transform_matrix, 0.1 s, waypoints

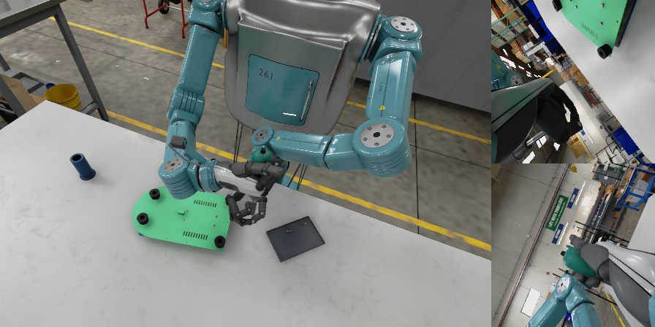R 461 99 1150, -73 54 42, 59 81 0, 0, tips 64 97 78, 21 30 75, 5 29 61. L 514 75 933, 74 64 -20, -65 76 3, 0, tips 18 -38 106, 19 -51 108, 7 -44 70. Base. Camera 790 129 1490, -61 -19 -77, -38 92 7
right matrix: 0.344 0.591 -0.729 0.461 -0.247 0.806 0.538 0.099 0.906 -0.005 0.423 1.150; gripper: 0.000; thumb: 0.064 0.097 0.078; index: 0.021 0.030 0.075; middle: 0.005 0.029 0.061
left matrix: -0.174 -0.651 0.739 0.514 -0.107 0.758 0.643 0.075 -0.979 0.033 -0.201 0.933; gripper: 0.000; thumb: 0.018 -0.038 0.106; index: 0.019 -0.051 0.108; middle: 0.007 -0.044 0.070
base: 0.000 0.000 0.000

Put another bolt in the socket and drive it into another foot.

right matrix: 0.370 0.490 -0.789 0.460 -0.195 0.871 0.450 0.100 0.908 -0.013 0.418 1.143; thumb: 0.064 0.096 0.080; index: 0.022 0.033 0.066; middle: 0.005 0.035 0.058
left matrix: -0.174 -0.651 0.739 0.514 -0.107 0.758 0.643 0.075 -0.979 0.033 -0.201 0.934; thumb: 0.018 -0.040 0.105; index: 0.020 -0.050 0.107; middle: 0.007 -0.043 0.071
